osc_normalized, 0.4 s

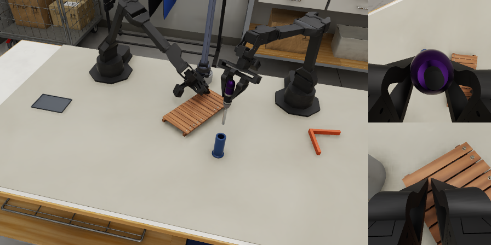R 142 46 35, -32 55 -77, 86 50 0, 4. L 444 143 263, 39 -22 -90, -48 -88 1, 29. Camera 1261 138 887, -72 -12 -69, -21 98 4

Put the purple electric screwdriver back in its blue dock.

[0.000, 0.000, 0.000, 0.000, 0.000, 0.000, 0.88, 0.210, 0.011, -0.079, -0.001, 0.002, 0.154, 0.24]
